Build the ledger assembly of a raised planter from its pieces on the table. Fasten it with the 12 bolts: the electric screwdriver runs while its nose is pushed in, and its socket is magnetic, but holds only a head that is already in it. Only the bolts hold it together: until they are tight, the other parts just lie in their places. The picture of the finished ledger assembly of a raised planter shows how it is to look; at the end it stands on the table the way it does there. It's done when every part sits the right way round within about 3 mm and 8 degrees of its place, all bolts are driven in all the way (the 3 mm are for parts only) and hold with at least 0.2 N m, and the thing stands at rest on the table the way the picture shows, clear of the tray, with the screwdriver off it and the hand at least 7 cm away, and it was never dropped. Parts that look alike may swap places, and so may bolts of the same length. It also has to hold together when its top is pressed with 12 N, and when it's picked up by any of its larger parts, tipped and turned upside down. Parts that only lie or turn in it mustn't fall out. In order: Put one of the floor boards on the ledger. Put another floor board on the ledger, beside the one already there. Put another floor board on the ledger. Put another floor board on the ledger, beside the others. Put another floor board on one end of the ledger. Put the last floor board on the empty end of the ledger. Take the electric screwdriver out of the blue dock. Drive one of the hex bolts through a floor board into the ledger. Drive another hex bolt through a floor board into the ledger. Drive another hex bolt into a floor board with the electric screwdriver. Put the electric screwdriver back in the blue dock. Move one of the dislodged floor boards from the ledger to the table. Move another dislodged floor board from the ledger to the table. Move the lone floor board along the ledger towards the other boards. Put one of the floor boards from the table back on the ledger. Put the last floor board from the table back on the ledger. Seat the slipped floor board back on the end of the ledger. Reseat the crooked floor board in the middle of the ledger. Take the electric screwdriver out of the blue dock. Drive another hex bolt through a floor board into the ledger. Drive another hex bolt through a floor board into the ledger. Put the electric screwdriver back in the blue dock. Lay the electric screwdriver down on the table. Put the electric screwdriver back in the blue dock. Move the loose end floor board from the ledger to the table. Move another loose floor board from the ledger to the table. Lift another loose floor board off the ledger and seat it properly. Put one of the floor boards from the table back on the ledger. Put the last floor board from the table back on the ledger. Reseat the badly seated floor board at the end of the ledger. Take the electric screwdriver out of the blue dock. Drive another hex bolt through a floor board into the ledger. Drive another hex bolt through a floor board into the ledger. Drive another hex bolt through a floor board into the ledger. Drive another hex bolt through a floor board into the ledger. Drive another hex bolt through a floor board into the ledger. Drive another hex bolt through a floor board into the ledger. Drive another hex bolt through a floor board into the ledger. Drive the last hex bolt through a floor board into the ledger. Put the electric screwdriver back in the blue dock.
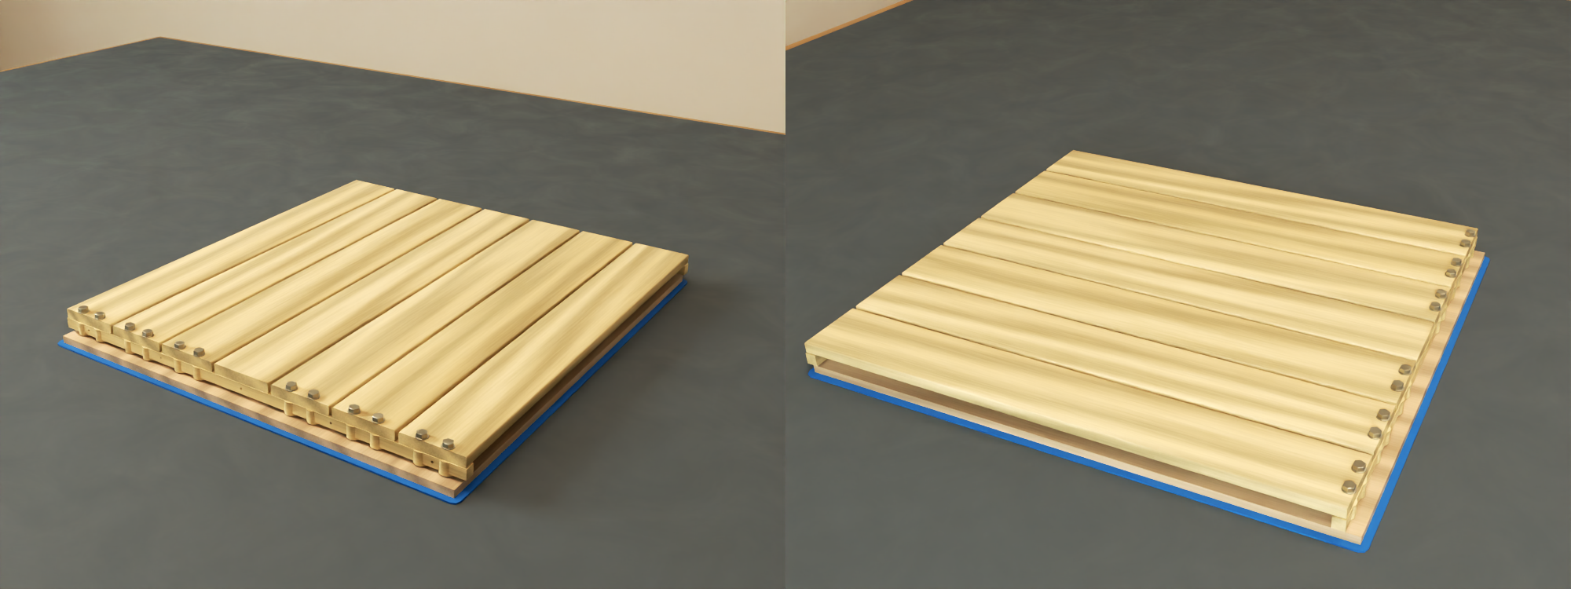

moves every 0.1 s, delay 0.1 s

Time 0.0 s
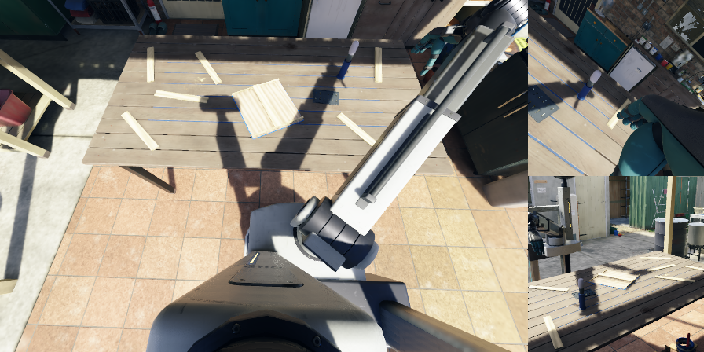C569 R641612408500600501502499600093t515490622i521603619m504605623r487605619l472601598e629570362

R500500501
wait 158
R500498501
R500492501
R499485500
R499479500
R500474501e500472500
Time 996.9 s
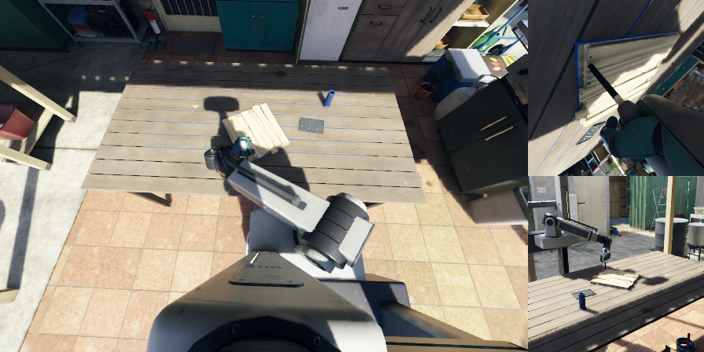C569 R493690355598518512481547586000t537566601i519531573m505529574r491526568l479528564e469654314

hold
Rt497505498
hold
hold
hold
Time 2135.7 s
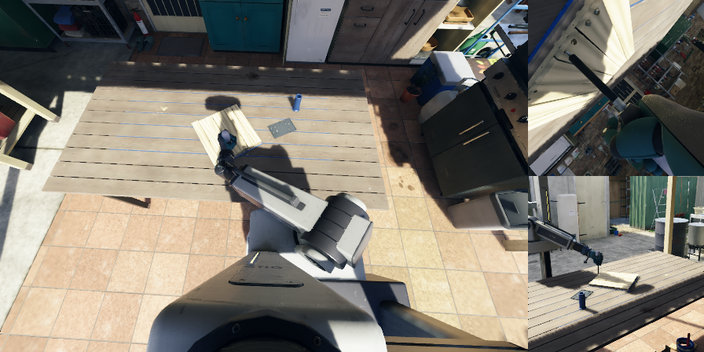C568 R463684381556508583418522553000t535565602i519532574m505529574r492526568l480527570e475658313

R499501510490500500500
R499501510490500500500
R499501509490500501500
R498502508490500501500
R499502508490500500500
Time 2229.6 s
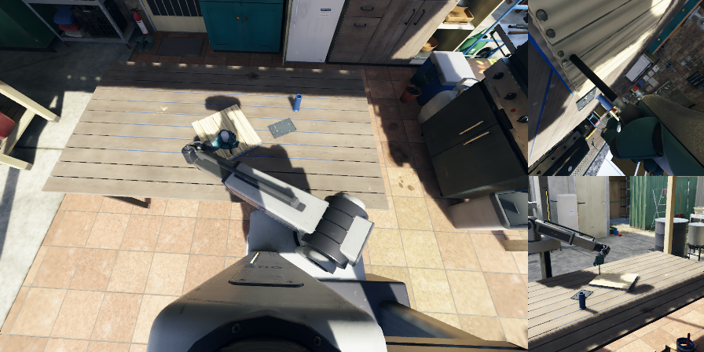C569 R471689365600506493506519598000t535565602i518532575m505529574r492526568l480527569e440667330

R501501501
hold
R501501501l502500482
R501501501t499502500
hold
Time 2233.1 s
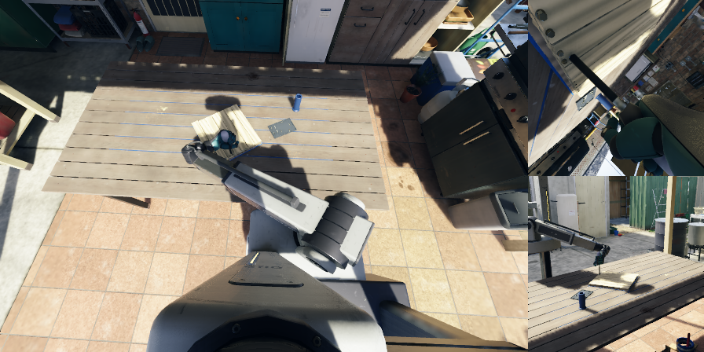C569 R471688365600506493506519598000t535565601i518532575m505529574r492526568l480527569e440667329

R502499497
R502499497
R501499497
R501499496t499502500
R501500497
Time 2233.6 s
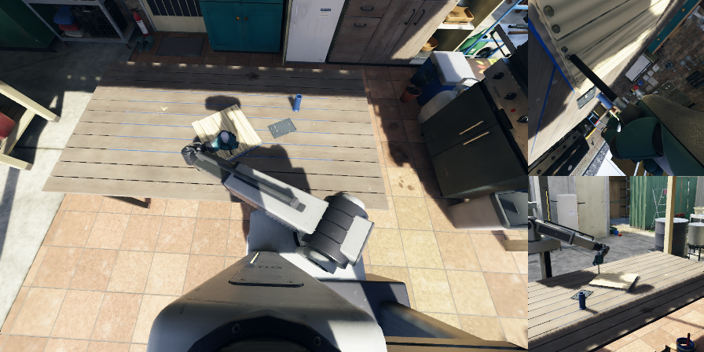C569 R472688363600505493506519598000t535565601i518532575m505529574r492526568l480527569e440666327

hold
Rt499502499
R501499501
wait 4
R501500501
R501501501
R502501500
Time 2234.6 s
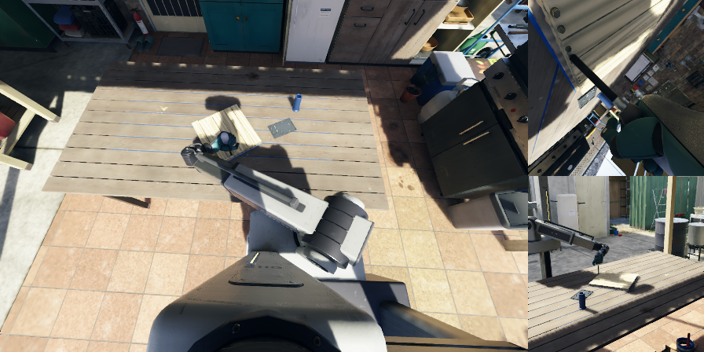C569 R472688362600505493506519598000t535565602i518532575m505529574r492526568l480527569e440667327

R502501500
Rt499502498r499502487
R501501501
hold
R500500501
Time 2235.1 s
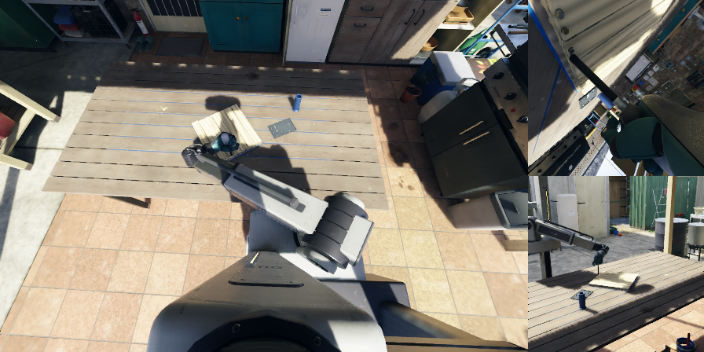C569 R472689362600506493506519598000t535566601i518532575m505529574r491526568l480527569e440667327

hold
hold
hold
hold
Rt499501500
hold
Rr500502487
hold
Rl503500482
hold
hold
hold
Rl502500482
hold
hold
hold
Rt498502499
hold
hold
Rt499502499
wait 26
Rt499503499
hold
hold
hold
Rl502500482
hold
Rt499502498
hold
hold
R501499501
R501497501
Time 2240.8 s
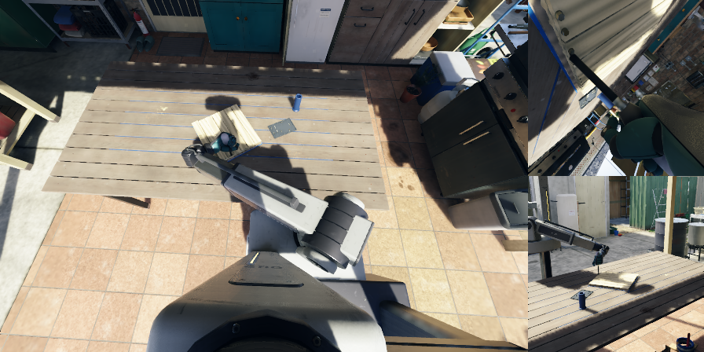C569 R472689362600505493506519598000t535566601i518532575m505529574r492526568l480527569e440667327

R501496502
R501495501
hold
R501498501t499502500
hold
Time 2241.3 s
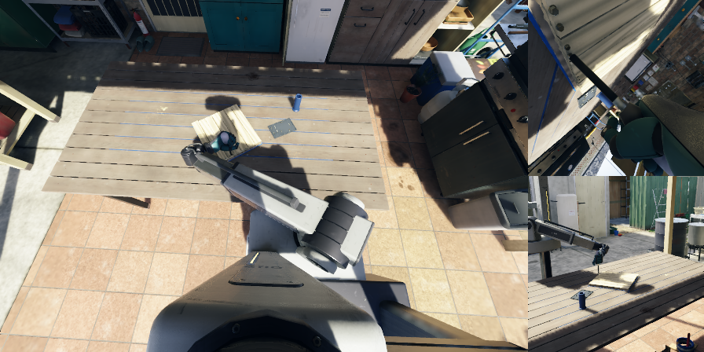C569 R472687362600505493506519598000t536565602i518532575m505529574r492526568l480527569e440666327

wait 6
Rt498502498
hold
hold
hold
hold
hold
R501501501
R501503501
R502503503
R502501504r499501487
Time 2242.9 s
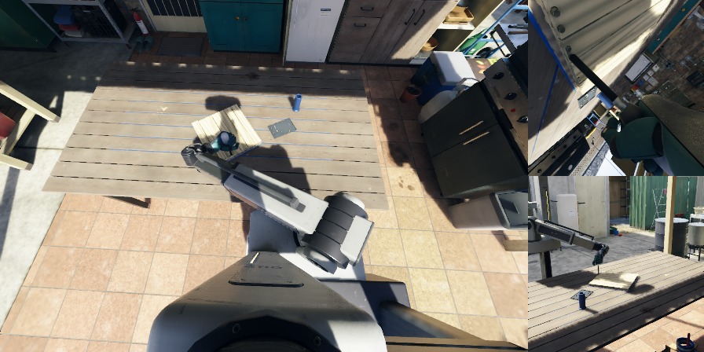C569 R472688363600505493506519598000t535565601i518532575m505529574r492526568l480527569e440667327

R503499505
R503499505
R502499504
hold
hold
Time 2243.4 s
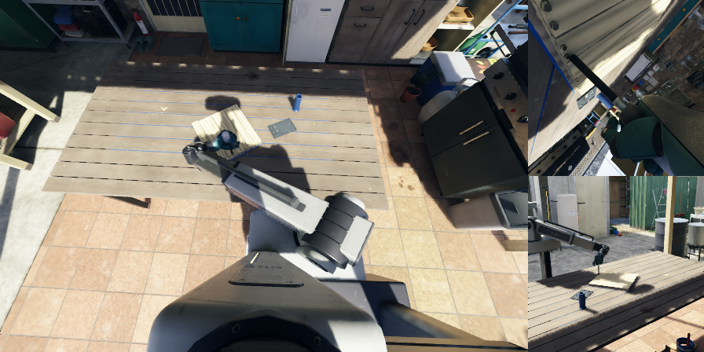C569 R473688364600505493506519598000t535565602i518532575m505529574r491526568l480527569e441667329

Rt499502500
Rr500502487
hold
Rt499502499
hold
Rt499502498
R501500501
hold
R501501501
R500501501
R500501501
hold
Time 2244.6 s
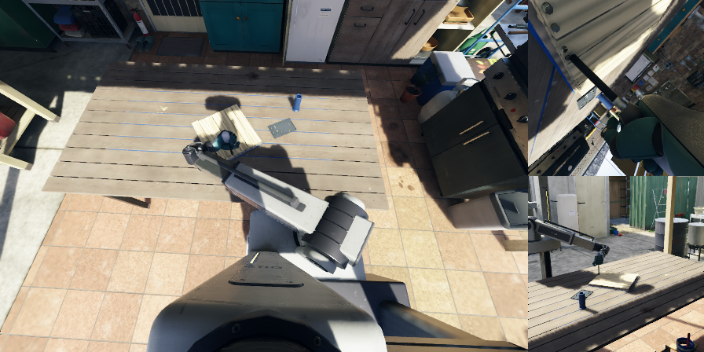C569 R472689364600505493506519598000t535565601i518532575m505529574r492526568l480527569e441667329

R502501500
hold
R501500501
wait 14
Rt499502500l503500482
hold
hold
hold
hold
hold
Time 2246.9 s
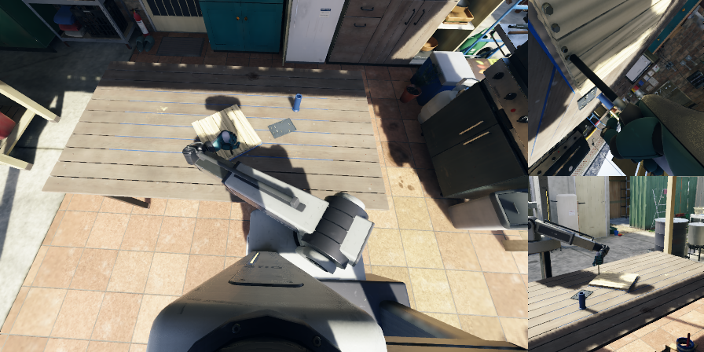C568 R470686367600506493505519598000t535565602i518532575m505529574r492526568l480527569e438665331

Rt498502498l502500482
hold
hold
Rl502500483
Rt499502499
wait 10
Rl503500482
hold
hold
hold
hold
hold
hold
Rl502500483
hold
hold
hold
hold
hold
hold
hold
hold
hold
R501499501r500502487
R501498501
R501497501
R501496501
R501497499
R502499496
R502500496
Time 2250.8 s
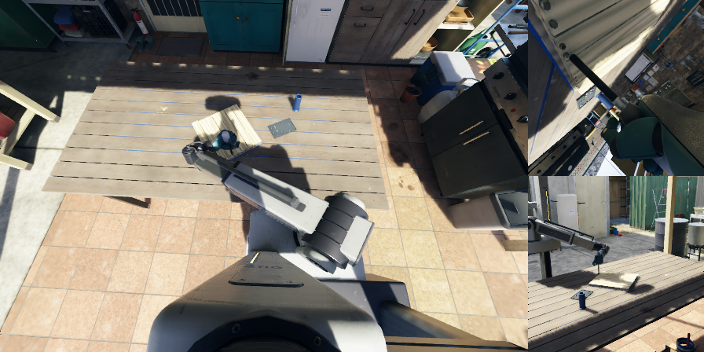C569 R473688364600505493506519598000t535565602i518532575m505529574r492526568l480527569e441666328

R502500499
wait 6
R501500501
hold
R501500501
R501500501
hold
R501500500t499503499
R501500501
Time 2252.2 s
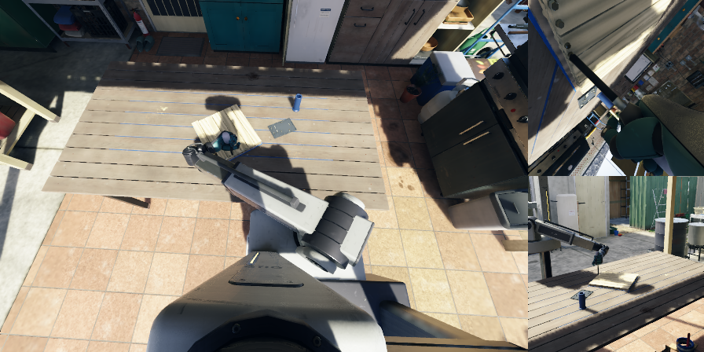C569 R473688363600505493506519598000t535565602i518532575m505529574r492526568l480527569e441667327

R501501501
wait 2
R501500501t499502498r499501487
Rl502500482
hold
R501500501t499502499
R501501501
hold
R501500501r500502487
hold
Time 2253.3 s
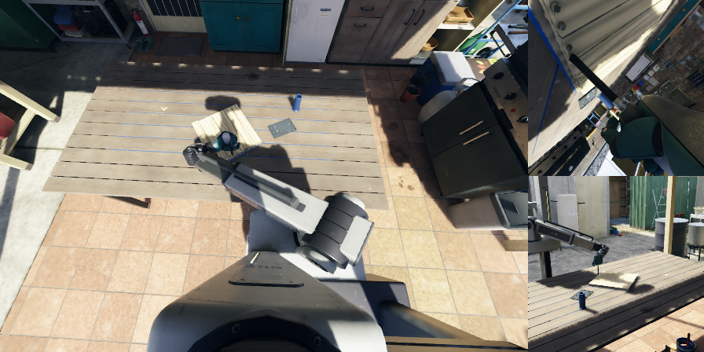C568 R470686366600506493505519598000t535566601i518532575m505529574r491526568l480527569e439665330

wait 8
Rt499501500
hold
hold
Rt499502499
hold
hold
Rl503500482
hold
hold
hold
hold
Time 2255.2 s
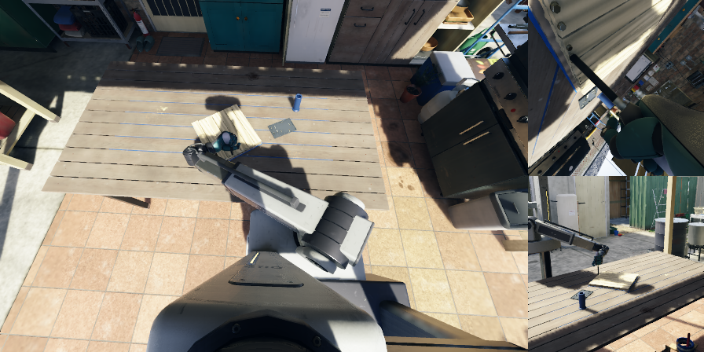C569 R473689363600506493506519598000t535565601i518532575m505529574r492526568l480527569e441667328

hold
hold
hold
Rl502500483
hold
hold
hold
hold
hold
hold
Rt498503498
hold
hold
hold
Rt499502499
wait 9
Rt499501499
hold
hold
hold
hold
hold
hold
hold
R501499501t499502500
R500498500
R500497501
hold
R501499502
hold
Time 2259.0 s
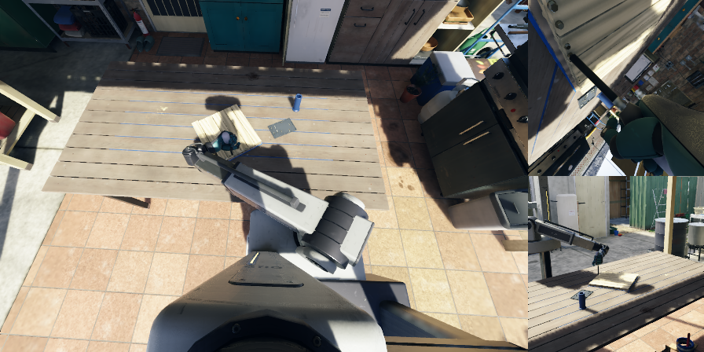C569 R473688363600505493506519598000t535565602i518532575m505529574r492526568l480527569e441667328

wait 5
Rt498502498
hold
R500500501
Rt499502499
R501500500
R501501500
R501501501
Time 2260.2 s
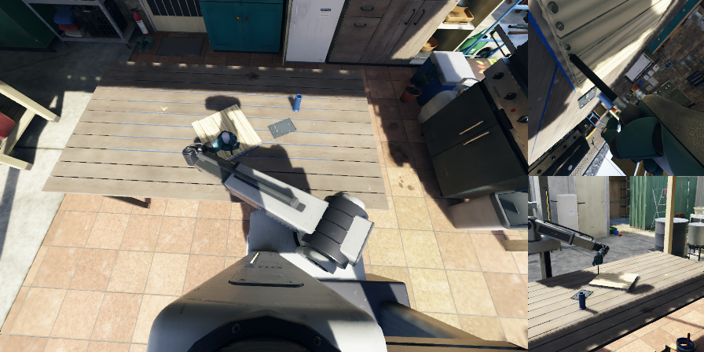C569 R473689363600505493506519598000t535565601i518532575m505529574r492526568l480527569e441667328

R501501501
R501501501
R501500501
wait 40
Rt499503499
hold
hold
hold
hold
hold
hold
Rt499502498
Rr500502487
hold
Rt499502499
hold
R501500500500502500500
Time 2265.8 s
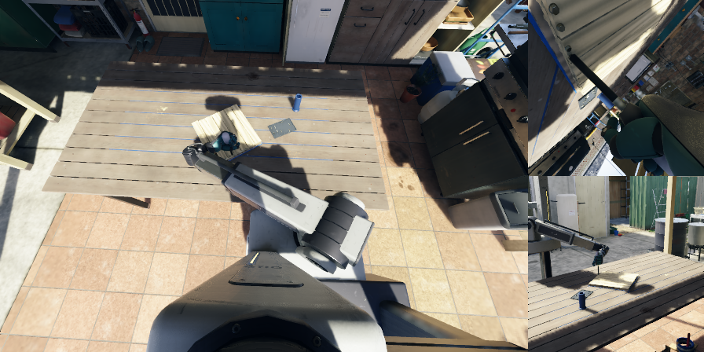C569 R473689363600506492506519598000t535566601i518532575m505529574r492526568l480527569e441667328

R501500500499505501500
R501499500499507501500
R500499499500507500500
R501500501500502500500
R502500504500496500500
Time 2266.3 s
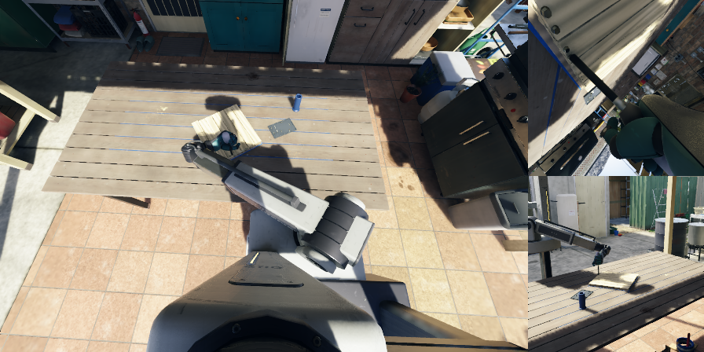C569 R473689362599506484514520597000t535566601i518532575m505529574r492526568l480527569e439667331

R502500504500492500500
R501500504500491500500t499502500
R501500504500490501500
R501500504500490501500l502500482
R500499504500491500500
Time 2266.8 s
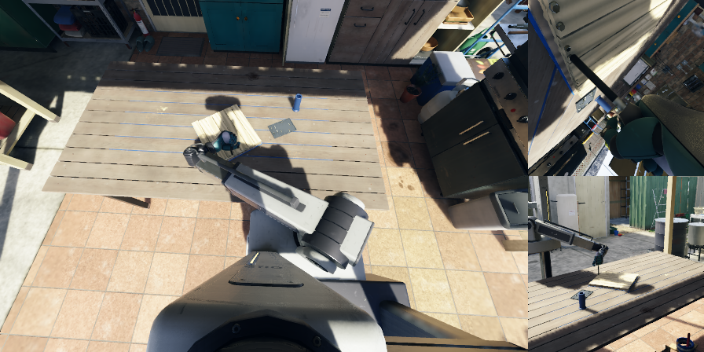C569 R473689365600506501498520598000t536565603i518532575m505529574r492526568l480527569e443667326

R500499505500491500500
R501499503500496500500
R502499499500504500500t498502498
R501499497500508501500
R501499498500509501500
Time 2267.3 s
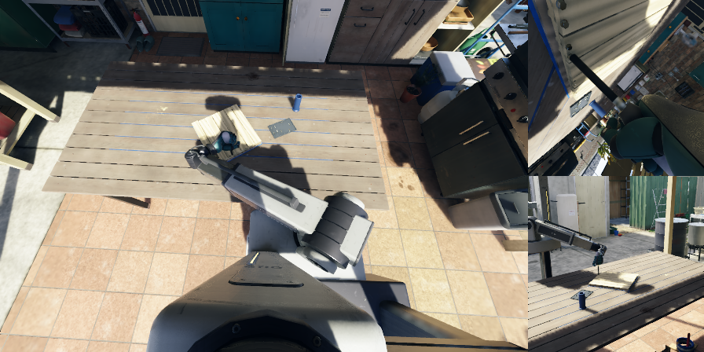C569 R473689365600506502497519598000t535565602i518532575m505529574r492526568l480527569e443667325

R501499498499508501500
R501499498499506501500t499502499
R501499499500504500500
hold
Rr499502487
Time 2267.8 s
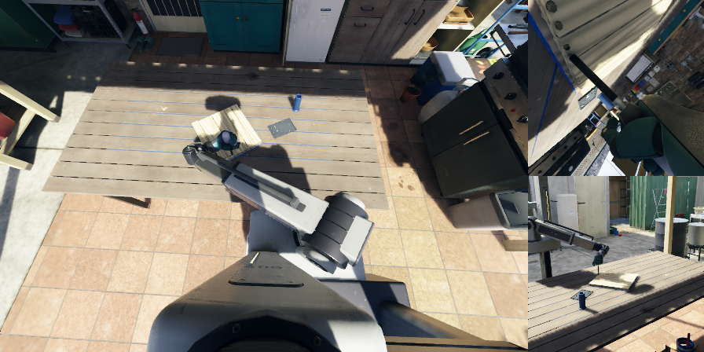C569 R473688364600506492506520598000t535565602i518532575m505529574r492526568l480527569e441667328

hold
hold
hold
hold
hold
hold
hold
hold
hold
hold
hold
hold
hold
Rr500502487
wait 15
Rl503500482
hold
hold
Rl502500482
hold
hold
hold
hold
hold
hold
hold
hold
hold
hold
Rr499501487
R501497501
R501495500
hold
hold
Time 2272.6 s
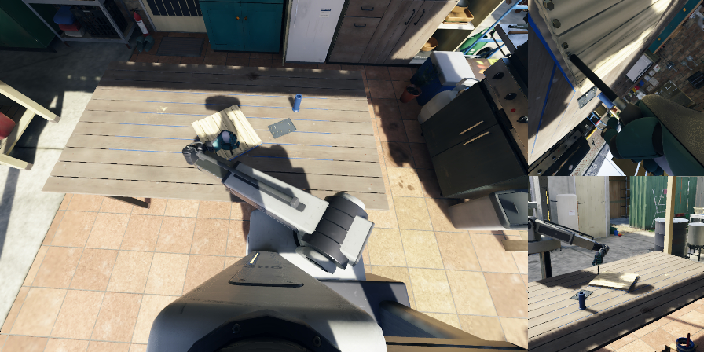C569 R473687364600506492506520598000t535565602i518532575m505529574r491526568l480527569e441666328

hold
hold
Rr500502487l502500483
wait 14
R501500500
R501501500
Rl502500482
hold
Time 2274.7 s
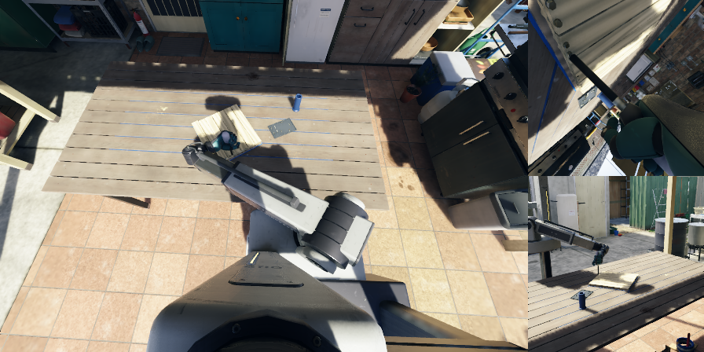C569 R473688363600506492506520598000t535565602i518532575m505529574r492526568l480527569e441666328

R500500501
hold
R501501501
hold
hold
R501500501
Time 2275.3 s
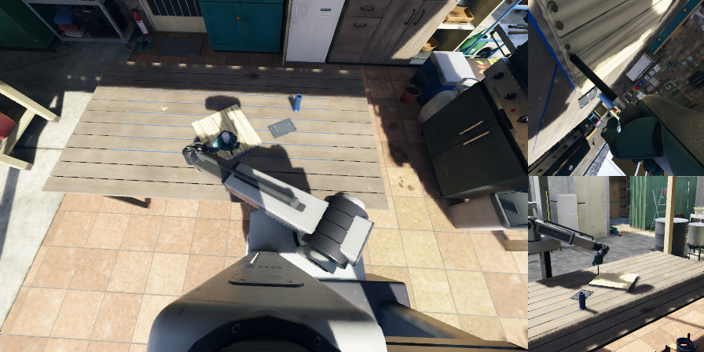C569 R473688363600506492506520598000t535565602i518532575m505529574r492526568l480527569e441667328

hold
R501500501
hold
Rl503500482
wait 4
R501500501l502500482
R501501501
R501501500500502501500r499502487
R500501499500504501500
R500501499500505501500l502500483
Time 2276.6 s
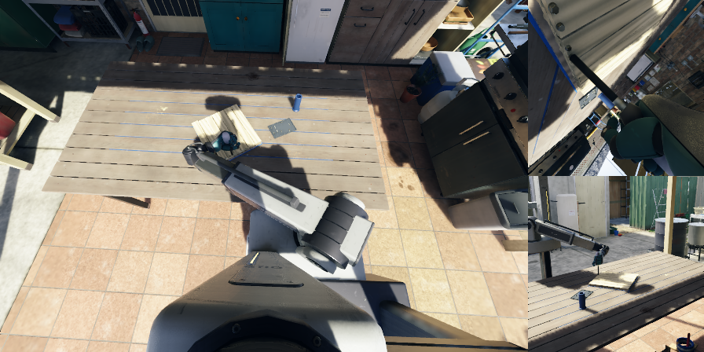C569 R473689363599506490508520598000t535565602i518532575m505529574r491526568l480527569e440667329

R500501498500505500500
R501501498500504500500
R501500499499504500500
R502500501499501500500
R501501503500497500500r500502487
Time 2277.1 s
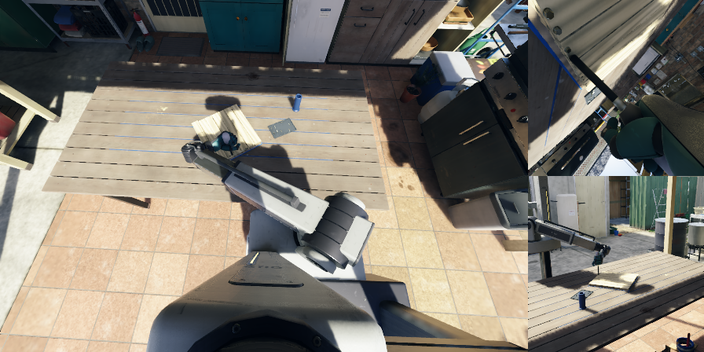C568 R470686364598507483515520597000t535565602i518532575m505529574r491526568l480527569e437664334

R501500504500495500500
R501500504500495499500
R501501503500496499500
R501501502500496500500
R501500502500495500500
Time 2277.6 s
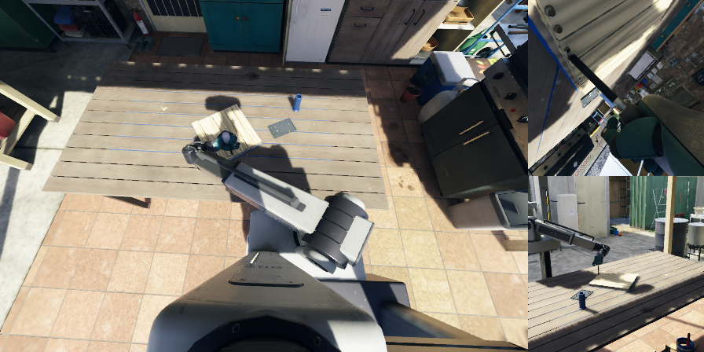C568 R470686366599507491508520598000t535565602i518532575m505529574r491526568l480527569e438664331

R501500502500495500500
R501500502500495499500
R502500503500495499500
R502501503500495500500r500502487
R501500503499495500500
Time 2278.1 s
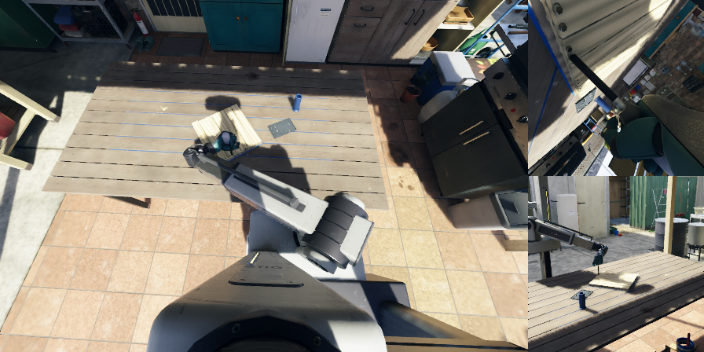C568 R470686367600507500499520598000t535565602i518532575m505529574r492526568l480527569e441664328

R501500503500495499500
R501500504500496499500
R501500503500496500500
R500500502500495500500l503500482
R501500502500495500500
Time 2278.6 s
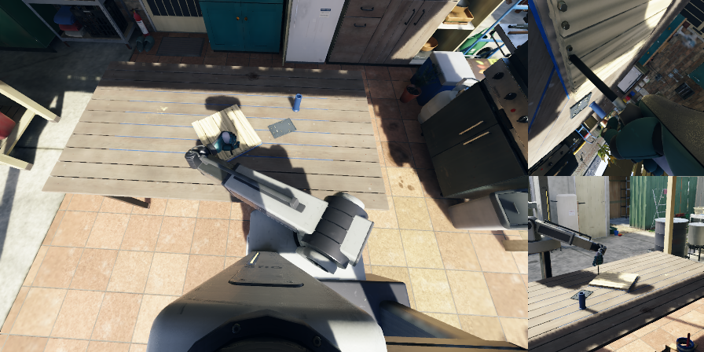C568 R470686369599507510489520597000t535565602i518532575m505529574r492526568l480527569e443664325

R501500502500495500500
R502500503500495500500
R502500503500496500500
R502501502500499500500
R501501500500503499500
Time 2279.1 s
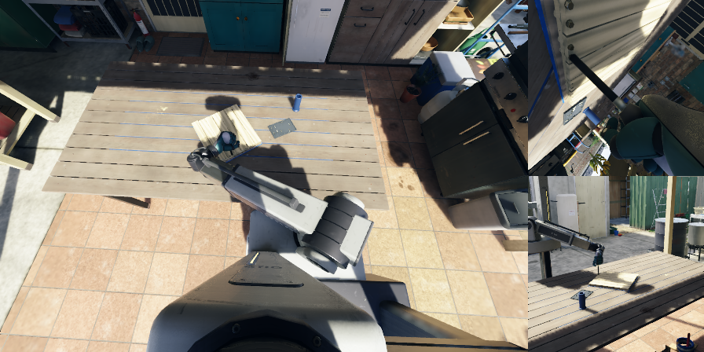C568 R470686370598507516482520596000t535565602i518532575m505529574r492526568l480527569e445664324

R500500499500506499500l502500483
R500500499500507500500
R501501498500507500500
R501500497500507500500
R501500497500507499500
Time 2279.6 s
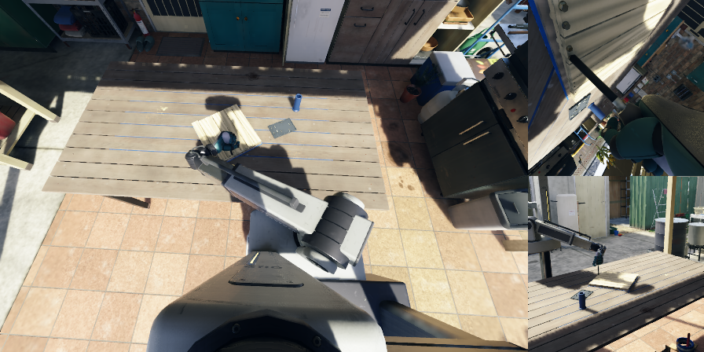C568 R470686368600507506493520598000t535565602i518532575m505529574r492526568l480527569e442664327

R501500498500507499500
R501500498500507500500
R502500499500507500500
R501500500
R500500500499502500500
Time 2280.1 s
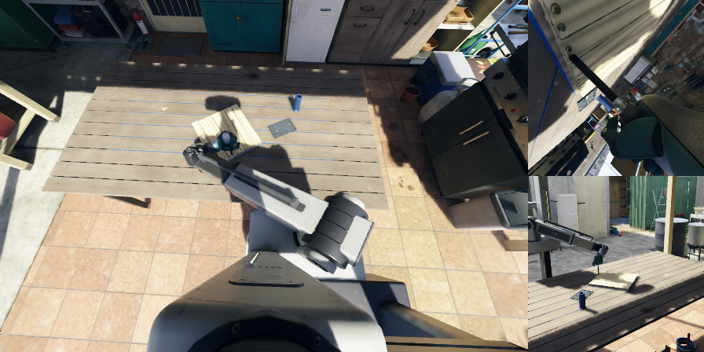C568 R470686366600507494505520598000t535565602i518532575m505529574r492526568l480527569e439664330

hold
hold
R501501501t500502499
hold
hold
Rt499502499
R501500501500500499500
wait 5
Rt498502499
hold
hold
hold
hold
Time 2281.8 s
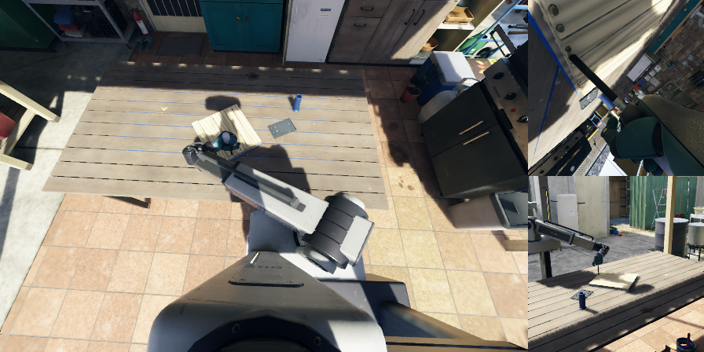C568 R470686366600507493506520598000t535565602i518532575m505529574r492526568l480527569e439664331

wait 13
Rl503500482
hold
hold
hold
Rl502500482
hold
hold
hold
hold
hold
hold
hold
hold
hold
hold
R501499501
R500497501
R503497502499500502500
R507499504496500506500
R510502506495500509500
R511503507494500510500
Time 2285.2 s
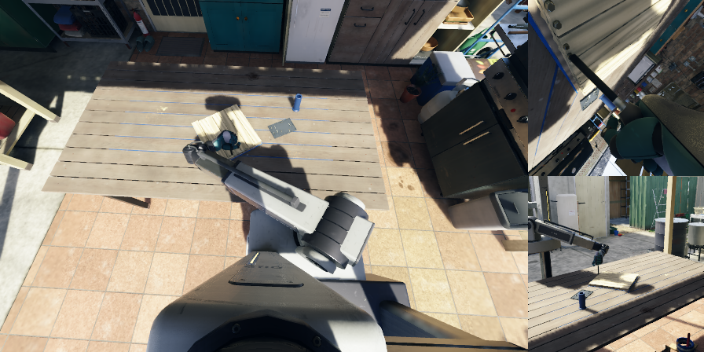C569 R475689365599513492505525597000t535565602i518532575m505529574r492526568l480527569e444663330

R511504507494500510500
R510504506494500510500r499502487
R507503505496500508500
hold
R501500501
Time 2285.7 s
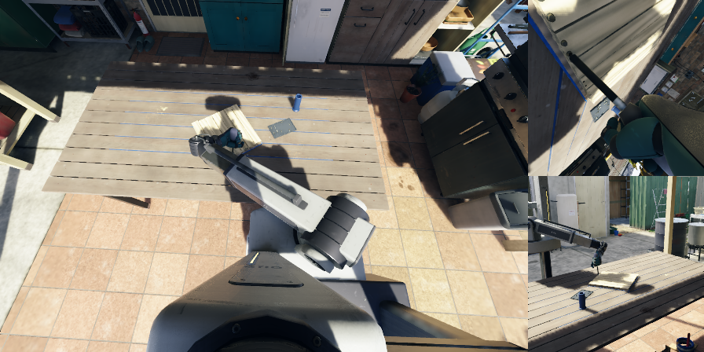C569 R479691367596525490502533594000t535565602i518532575m505529574r491526568l480527569e450658333

hold
hold
Rr500502487
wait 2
R501500501
R501501501
hold
R501501501
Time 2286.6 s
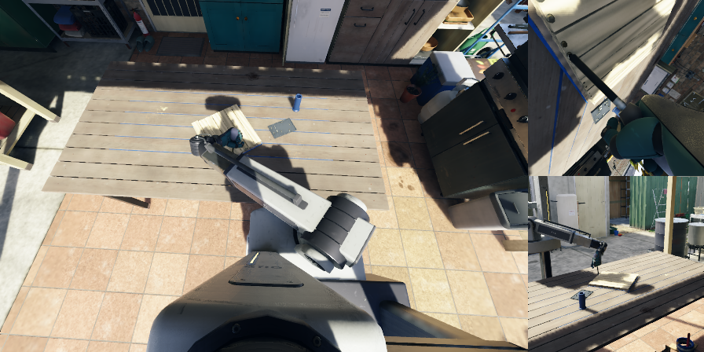C569 R479692367596525490501533594000t535565602i518532575m505529574r492526568l480527569e450658333

R501501501
R501501501
R501501501
hold
Rl503500482
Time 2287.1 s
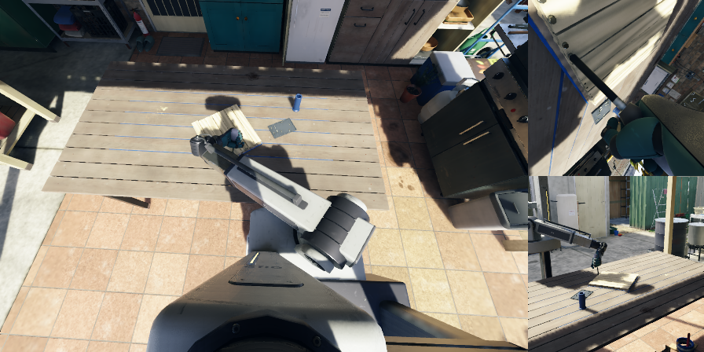C569 R479693367596525490501533594000t535565602i518532575m505529574r492526568l480527569e450659333

R500499500
R499499501499498500500
R499500503499495500500
R498499500501499499500
R496497494504507496500l502500483
R494495494505505493500
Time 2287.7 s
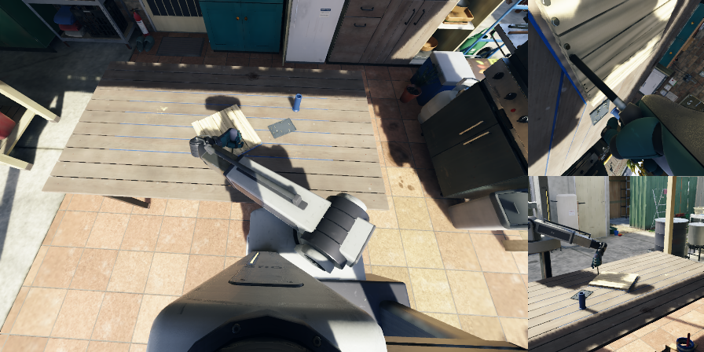C568 R475689369597522490503531595000t535565602i518532575m505529574r492526568l480527569e445657334

R494495498505495492500
R494495498505495492500
R494496494505505493500
R494497496504505494500
R496498500503495495500
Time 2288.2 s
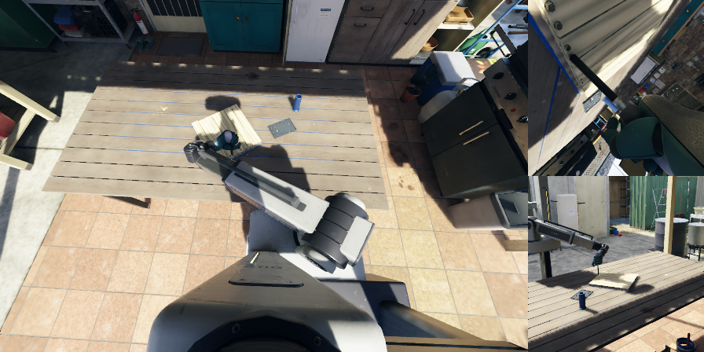C568 R471687366599509491507522597000t535565602i518532575m505529574r492526568l480527569e439663332

R499499501502494497500
R501500499501500499500
R501500499500504500500
hold
hold
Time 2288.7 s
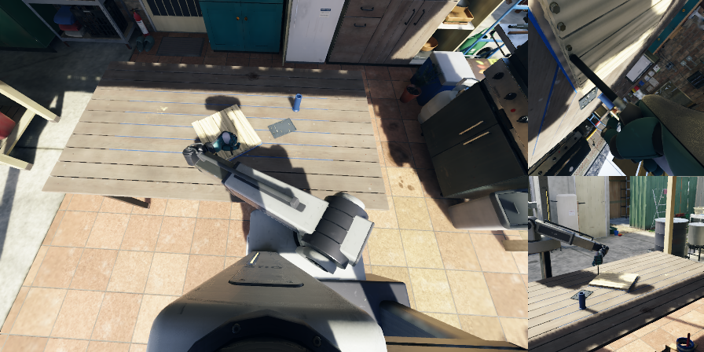C568 R470686366600506493506520598000t535565602i518532575m505529574r492526568l480527569e439664331

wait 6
Rr499502487
hold
hold
hold
hold
Rr500502487
hold
hold
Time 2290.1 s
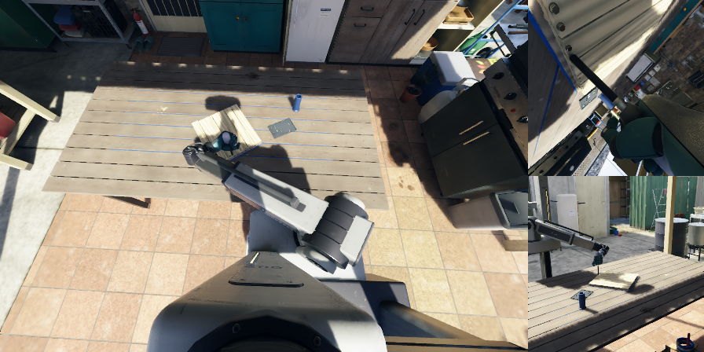C569 R473689363599506492507520598000t535566601i518532575m505529574r492526568l480527569e441667328

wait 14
Rt499503498
hold
hold
Rt499502499
hold
hold
hold
hold
hold
hold
hold
hold
Rl503500482
hold
hold
hold
Rt499501500
Rl502500483
hold
hold
hold
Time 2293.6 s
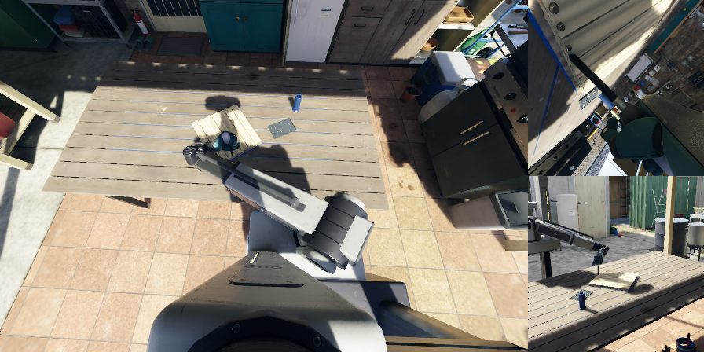C568 R470686366600506493506520598000t536565602i518532575m505529574r492526568l480527569e439664331

Rt499502499
hold
hold
Rr500502487
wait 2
R501500502500499500500
R501500502500497500500
R501500502500496500500
R501500503500495500500
R501500503499495500500t498502498
R501500503500495500500
